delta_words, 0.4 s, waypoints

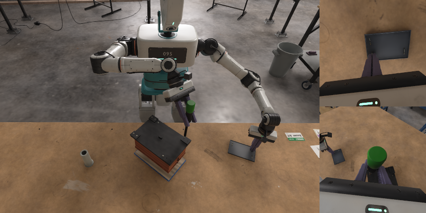R 145 666 548, 38 75 -54, -82 0 -57, 30. L 557 992 622, 0 100 0, -95 0 32, 2. Base. Camera 1767, 1 72 69, 100 -2 0

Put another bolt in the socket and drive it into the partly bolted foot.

R down 6 close 29 L down 3 tipaway 0 close 2 B500500500
